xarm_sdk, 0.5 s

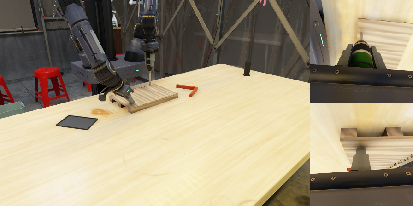R 447 -156 43, -8 61 -79, -99 -13 0, 0. L 290 73 164, 0 0 -100, 100 3 0, 38. Base. Camera 1322 -703 477, -72 57 -40, 62 78 0
right.set_servo_cartesian([446.8, -156.3, 43.4, -179.8, 38.0, -82.7])
right.set_gripper_position(0)
left.set_servo_cartesian([289.8, 73.0, 163.9, 180.0, 0.1, 91.5])
left.set_gripper_position(291)
base.move(0.0, 0.0, 0.0)

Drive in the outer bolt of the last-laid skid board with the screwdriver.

right.set_servo_cartesian([446.8, -156.0, 40.7, -179.8, 37.8, -82.7])
right.set_gripper_position(1)
left.set_servo_cartesian([290.2, 72.7, 153.5, 180.0, 0.0, 91.5])
left.set_gripper_position(214)
base.move(0.0, -0.1, 0.0)
